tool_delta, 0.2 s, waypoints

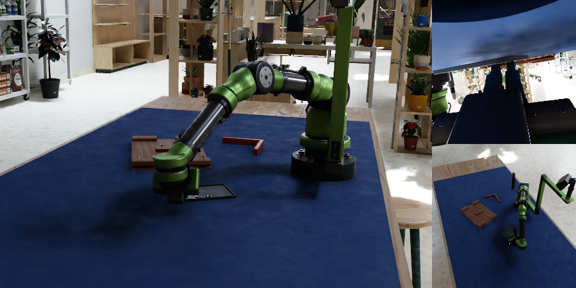R -70 413 1265, 4 50 86, -100 0 5, 10. Camera 434, 1 23 97, 100 -2 0

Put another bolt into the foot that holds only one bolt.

R501499501500501500490
